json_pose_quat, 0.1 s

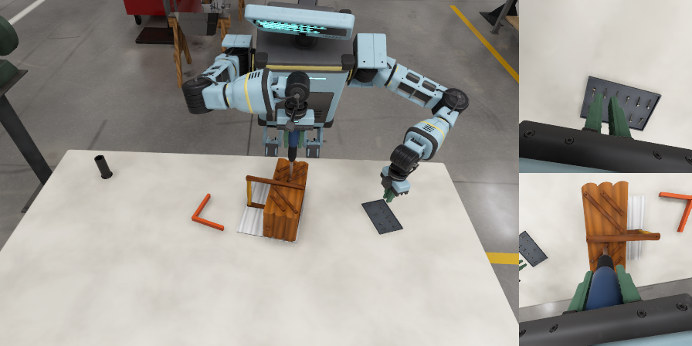R 427 -32 1089, 1 1 -100, 1 -100 -1, 34. L 412 347 821, 0 0 -100, 94 34 0, 11. Base. Camera 1283 -98 1823, -70 -4 -71, -5 100 0
{"right": {"position": [0.427, -0.032, 1.089], "rotation": [0.003, -1.000, -0.004, -0.003], "gripper": 0.034}, "left": {"position": [0.412, 0.347, 0.821], "rotation": [0.000, 0.574, 0.819, -0.001], "gripper": 0.011}, "base": [0.000, 0.000, 0.000]}

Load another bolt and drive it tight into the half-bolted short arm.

{"right": {"position": [0.428, -0.033, 1.088], "rotation": [0.003, -1.000, -0.003, -0.002], "gripper": 0.001}, "left": {"position": [0.412, 0.348, 0.821]}}
